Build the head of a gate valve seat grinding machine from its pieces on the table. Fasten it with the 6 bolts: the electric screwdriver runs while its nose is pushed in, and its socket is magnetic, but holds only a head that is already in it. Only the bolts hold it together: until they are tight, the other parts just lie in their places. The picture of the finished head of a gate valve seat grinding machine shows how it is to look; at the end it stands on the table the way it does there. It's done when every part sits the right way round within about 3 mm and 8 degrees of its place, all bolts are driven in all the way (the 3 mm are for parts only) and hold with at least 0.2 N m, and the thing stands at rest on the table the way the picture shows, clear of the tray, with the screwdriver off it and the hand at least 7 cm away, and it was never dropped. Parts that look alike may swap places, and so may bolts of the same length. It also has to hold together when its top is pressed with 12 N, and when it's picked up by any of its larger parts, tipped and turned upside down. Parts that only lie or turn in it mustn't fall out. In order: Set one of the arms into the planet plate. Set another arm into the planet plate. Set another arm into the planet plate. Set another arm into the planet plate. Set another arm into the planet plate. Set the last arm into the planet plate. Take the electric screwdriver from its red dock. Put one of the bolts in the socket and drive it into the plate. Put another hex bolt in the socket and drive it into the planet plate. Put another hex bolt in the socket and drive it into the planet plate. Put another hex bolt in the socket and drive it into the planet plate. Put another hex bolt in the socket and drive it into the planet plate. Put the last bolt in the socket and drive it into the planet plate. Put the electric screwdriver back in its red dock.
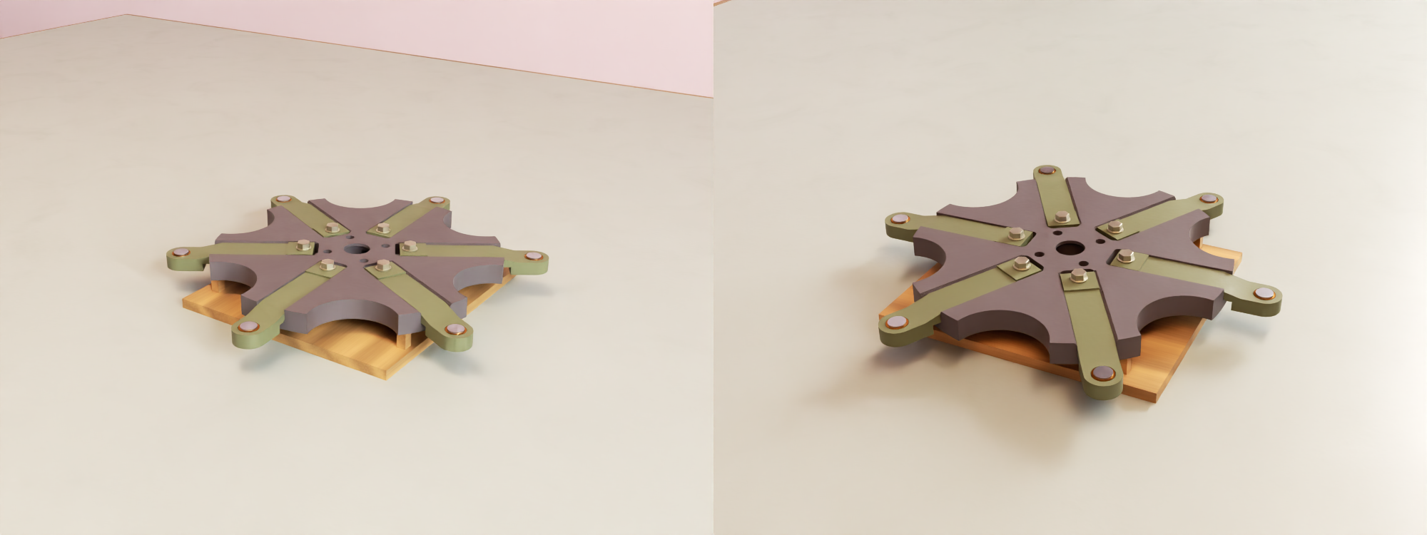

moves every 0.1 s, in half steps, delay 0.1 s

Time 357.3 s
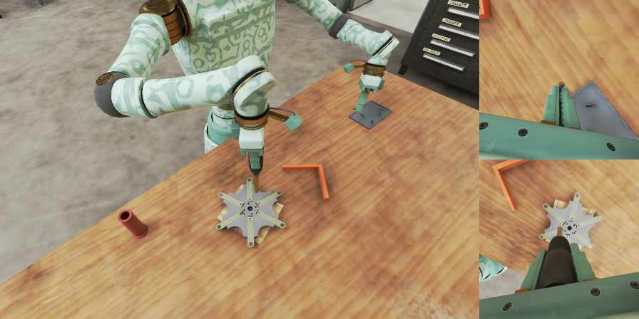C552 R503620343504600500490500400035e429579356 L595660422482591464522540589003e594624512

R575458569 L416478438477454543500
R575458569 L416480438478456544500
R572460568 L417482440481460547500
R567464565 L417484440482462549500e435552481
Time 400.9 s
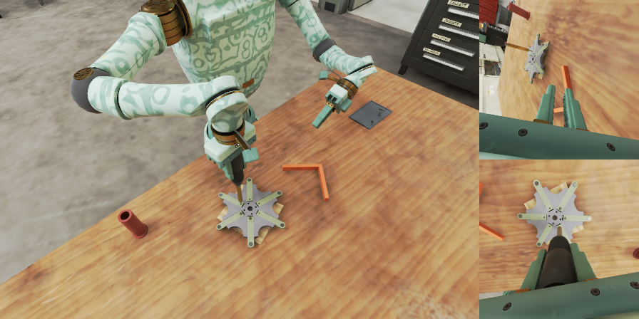C552 R489628338503600498429500430035e417577359 L552649395436558450539581544014e577638491

L554504535473542455503
L554504535473544455500
L555504533476544455495e520484510
L555506533477546457500
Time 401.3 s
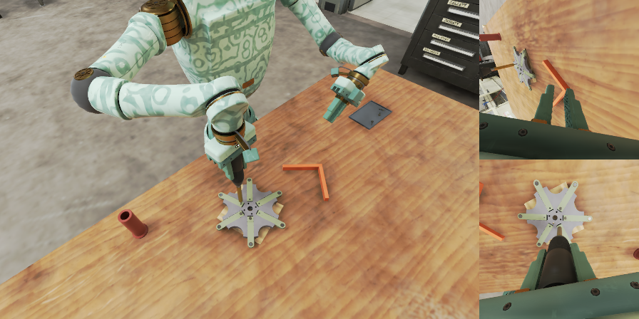C552 R489628338503600498429500430035e417577359 L564650403444569455574566510017e583634495

L554506535477548457500
L555506536480550457500
L555506536481552459500
L554508535484552462500e512490509
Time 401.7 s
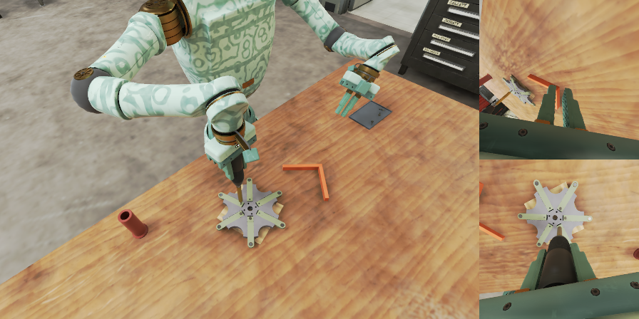C552 R489628338503600498429500430035e417577359 L576651410452580463588538471012e587630498

L555510536485554464500
L555510536485554464500
L555510536486556465500
L555510536489558466500
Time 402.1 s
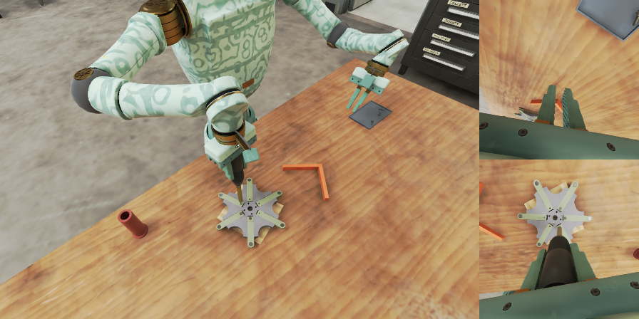C552 R489628338503600498429500430035e417577359 L588653418462587470574510434012e590628500

L554510535490558467500e505494504
L554512535493560468500
L557512535494560469500
L558512534495560471500
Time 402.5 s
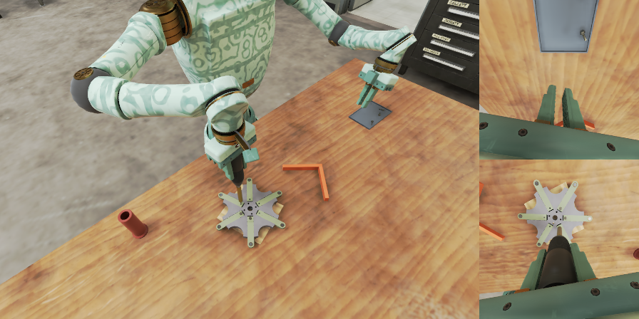C552 R489628338503600498429500430035e417577359 L600656425472594479537491408012e592626502

L557512535497562472500e500502500
L555512536501564474500
L555514536502564476500
L557514535503562478500
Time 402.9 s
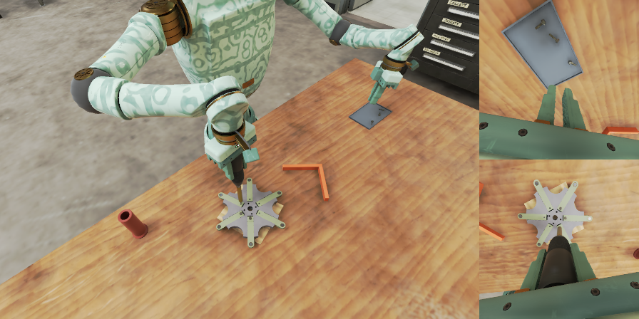C552 R489628338503600498429500430035e417577359 L613659433483598488489486402012e592626502

L554516535504562479500e492508496
L553516533505562481500
R498498501 L545522529507554482500
L535532523505544486500
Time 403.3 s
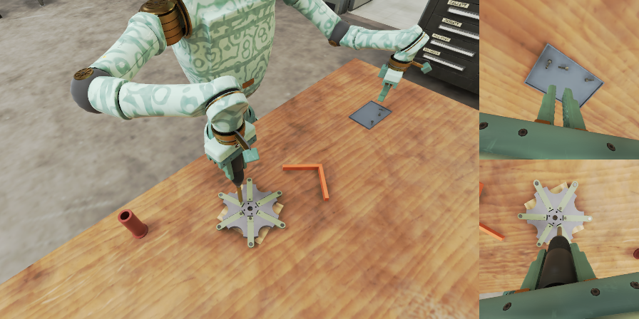C552 R489628338503600498429500430035e417577359 L625662440494600497444494417012e591627501

L524538515504530492500
L513538508504514495500
L505532504500506497500
L501524502499502498500
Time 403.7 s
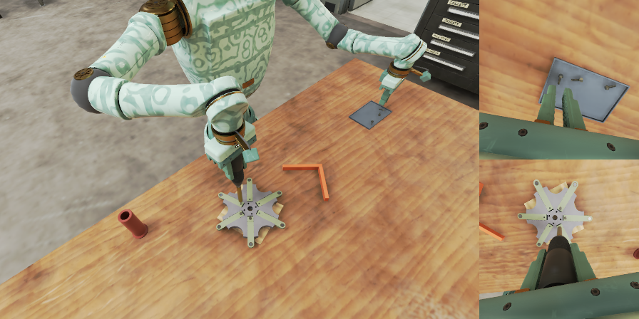C552 R489628338503600498429500430035e417577359 L630671443499600501429500429012e589629501

L498514501
hold
hold
hold
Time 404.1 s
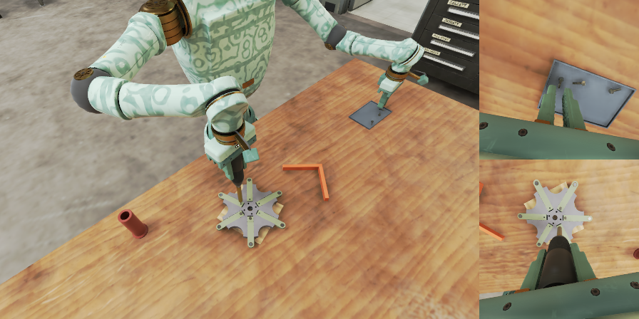C552 R488628338503600498429500430035e417577359 L629673443499600500429500429012e588630501

hold
hold
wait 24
R498502501
R498506501
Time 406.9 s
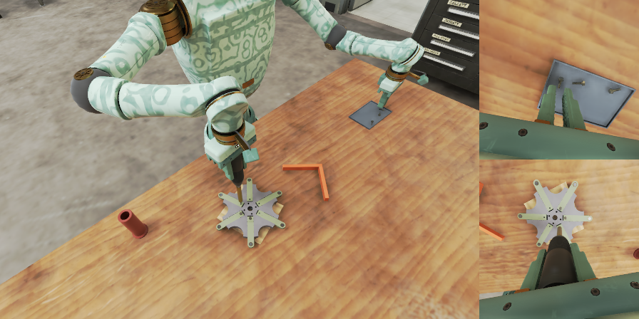C552 R488628338503600498429500430035e417577359 L629673443500600500429500429012e588630501

R498504501
R500502500
R500502500
R498502501
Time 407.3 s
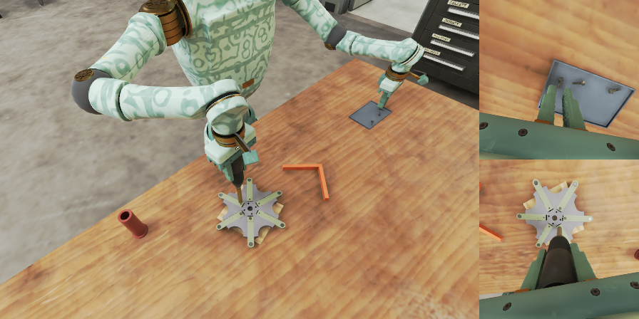C552 R488630338503600498429500430035e417578359 L629673443500600500429500429012e588630501

R498502501
R498502501
R500502503
R500502503
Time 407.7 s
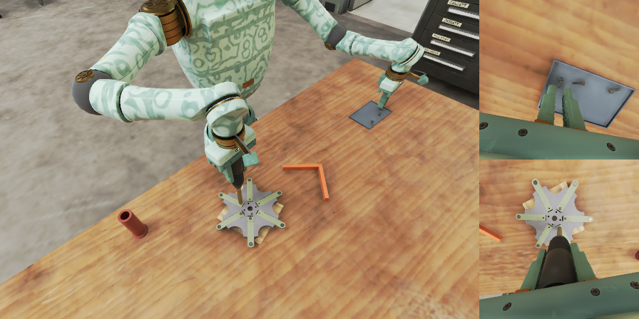C552 R488631338503600498429501430035e417578359 L629673443500600500429500429012e588630501

R498502501
R498502501
R500502500
R500502500
